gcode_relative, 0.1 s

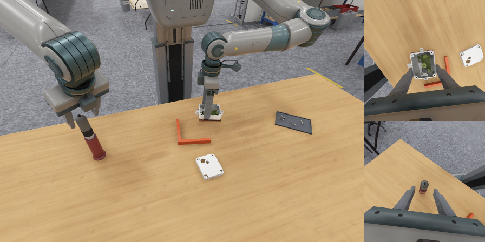R 515 -457 217, -43 -25 -87, -50 86 1, 62. L 463 -29 95, 0 -1 -100, 95 -33 0, 74. Base. Camera 994 -313 589, -69 23 -69, 32 95 0

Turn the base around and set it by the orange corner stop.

T2 G91 G1 X-0.5 Y-5.4 Z-0.1 A0.0 B0.0 C-6.6 S63.9
